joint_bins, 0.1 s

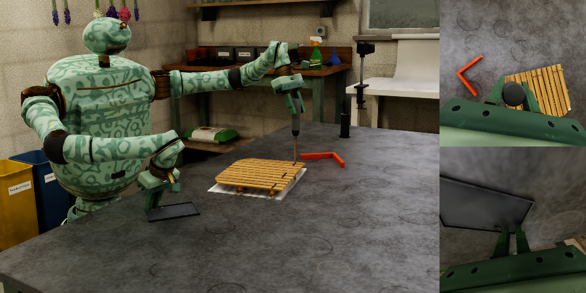R joints 92 21 -78 69 146 -139 -78, 547 -141 787, -42 -1 -91, 2 -100 0, 14. L joints 104 58 -64 82 113 -109 52, 653 413 980, 42 -3 -91, -7 -100 0, 34. Torso joints 175. Base. Camera 1631 -921 1314, -69 68 -26, 71 71 -4

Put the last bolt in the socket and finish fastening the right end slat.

130 132 126 138 132 130 134 35 128 128 128 128 128 128 128 56 128 128 128 128
